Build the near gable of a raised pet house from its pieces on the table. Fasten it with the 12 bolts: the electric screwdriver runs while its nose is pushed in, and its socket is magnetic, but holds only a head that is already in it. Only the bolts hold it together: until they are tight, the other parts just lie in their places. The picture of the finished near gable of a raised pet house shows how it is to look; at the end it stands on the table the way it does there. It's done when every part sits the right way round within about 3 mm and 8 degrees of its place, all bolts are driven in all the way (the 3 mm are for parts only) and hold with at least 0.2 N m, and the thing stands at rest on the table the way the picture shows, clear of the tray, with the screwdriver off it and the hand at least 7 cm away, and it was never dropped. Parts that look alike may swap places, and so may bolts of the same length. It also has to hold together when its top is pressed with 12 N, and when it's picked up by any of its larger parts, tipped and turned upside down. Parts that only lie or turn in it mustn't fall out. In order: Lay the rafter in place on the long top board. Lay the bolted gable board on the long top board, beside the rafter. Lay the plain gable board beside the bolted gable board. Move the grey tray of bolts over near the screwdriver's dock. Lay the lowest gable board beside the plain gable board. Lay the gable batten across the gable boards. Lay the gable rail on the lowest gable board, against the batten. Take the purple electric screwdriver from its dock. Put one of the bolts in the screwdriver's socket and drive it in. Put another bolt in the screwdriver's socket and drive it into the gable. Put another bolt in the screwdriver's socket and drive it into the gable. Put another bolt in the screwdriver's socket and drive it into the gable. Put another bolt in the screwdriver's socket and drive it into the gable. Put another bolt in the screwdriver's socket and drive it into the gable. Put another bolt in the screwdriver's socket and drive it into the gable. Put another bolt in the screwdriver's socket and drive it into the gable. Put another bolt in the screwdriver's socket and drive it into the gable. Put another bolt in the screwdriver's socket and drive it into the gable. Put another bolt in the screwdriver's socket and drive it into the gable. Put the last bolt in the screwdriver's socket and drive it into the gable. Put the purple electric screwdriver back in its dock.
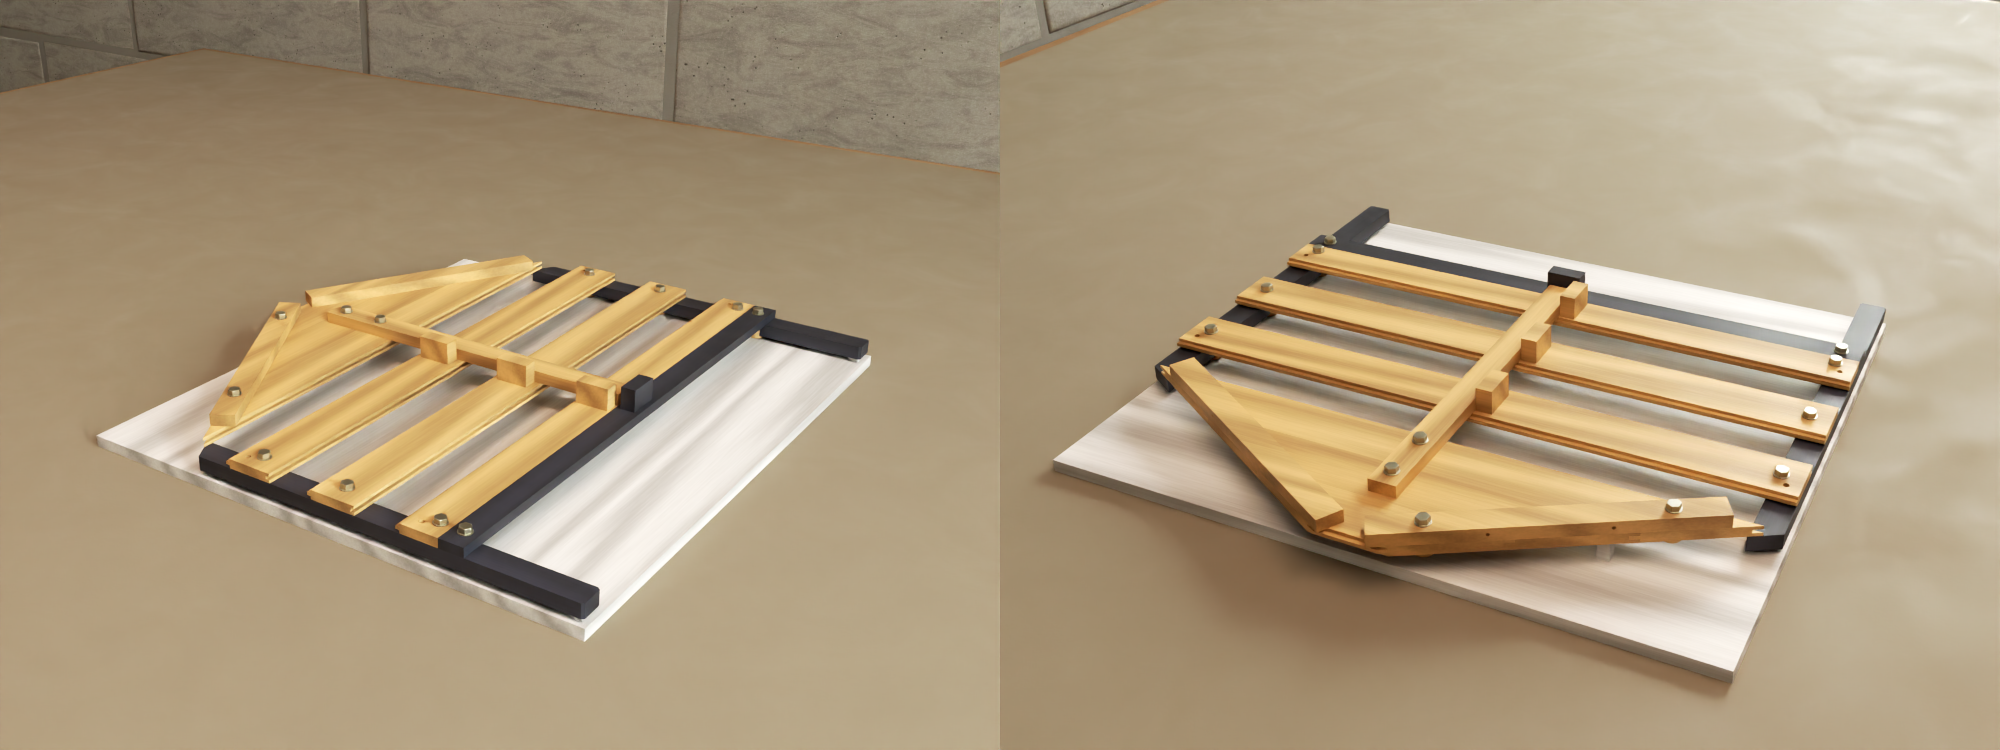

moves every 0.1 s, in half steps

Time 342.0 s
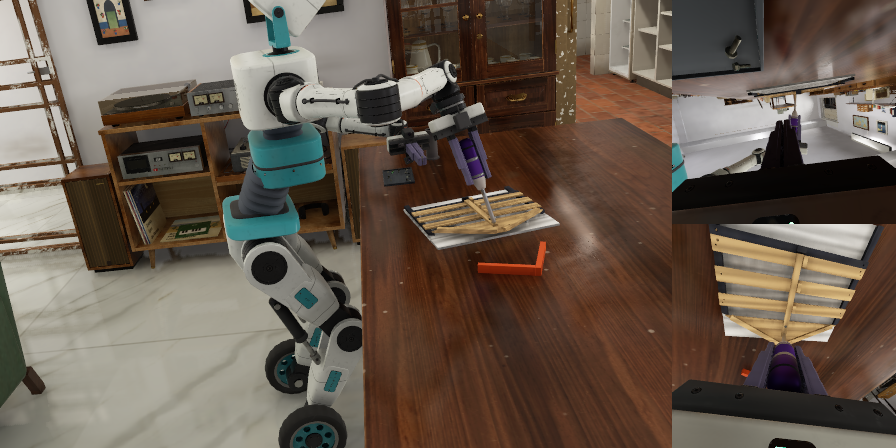C522 R569632621524593473596482523036e511567576 L544642707517513402599500517002e466622805

R499454504502502501500
R491444524500512500500
R478452549503526503500
R473462574506538505500
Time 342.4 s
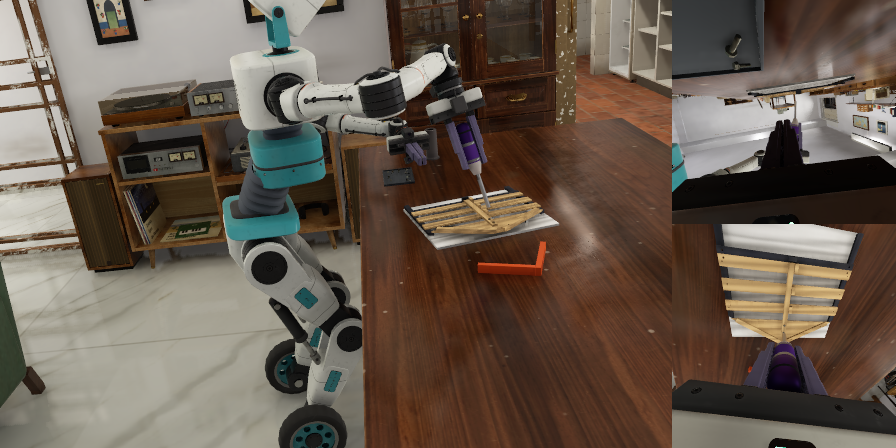C522 R567622626520594473598483513036e515564580 L544642707517513402599500517002e466622805

R469472588511546506500e554470564
R469476596512550504500e545452568
R467476597512552504500e537444569
R469478598512552502500
